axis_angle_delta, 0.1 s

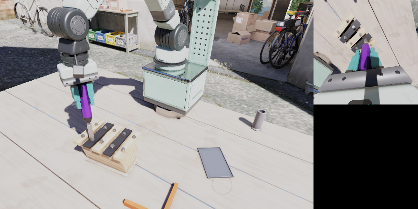R 501 -41 275, 0 1 -100, 92 -40 0, 29. Camera 817 419 596, -72 -45 -53, -55 84 2

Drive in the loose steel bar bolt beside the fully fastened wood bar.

position: 0.0 0.0 -0.3; rotation: -0.63 -0.78 -0.07 0.3; gripper: 1.8
